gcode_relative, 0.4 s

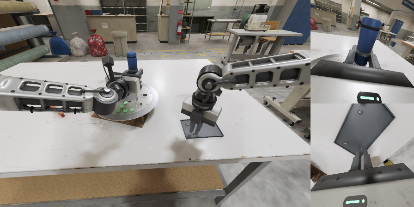R 413 -173 36, 0 0 -100, -65 -76 0, 9. L 596 39 192, 94 -35 -1, -35 -94 0, 34. Base. Head -4 38. Camera 126 -6 394, 78 -6 -62, -7 -100 0

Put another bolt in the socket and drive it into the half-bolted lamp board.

T1 G91 G1 X10.3 Y-8.4 Z-7.7 A0.0 B0.0 C-2.2 S9.7
T2 G91 G1 X0.0 Y0.0 Z0.0 A0.0 B0.0 C0.0 S0.0
